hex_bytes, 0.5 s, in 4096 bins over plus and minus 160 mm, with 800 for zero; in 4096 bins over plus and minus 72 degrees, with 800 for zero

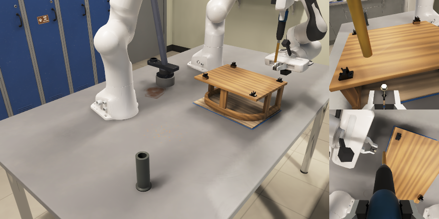R 475 230 1215, 2 100 -2, -50 0 -86, 34. L 499 461 1245, -82 17 -55, -54 10 84, 2. Camera 620, 0 47 88, 100 0 0

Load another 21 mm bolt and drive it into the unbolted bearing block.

8007FE800800800800FF285877B8F4806853778FF0
